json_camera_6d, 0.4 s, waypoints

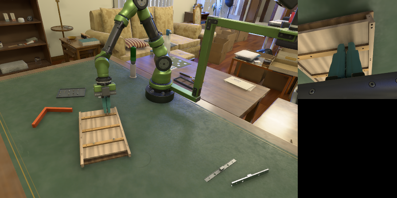R -195 50 878, 4 96 27, 95 -12 30, 6. Camera 1331, 5 -85 -53
{"arm": {"position": [-0.195, 0.050, 0.878], "rotation": [-0.319, -0.240, 0.917, 0.947, -0.122, 0.297], "gripper": 0.006}}

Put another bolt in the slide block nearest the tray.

{"arm": {"position": [-0.196, 0.052, 0.879], "rotation": [-0.316, -0.242, 0.917, 0.947, -0.130, 0.292], "gripper": 0.021}}
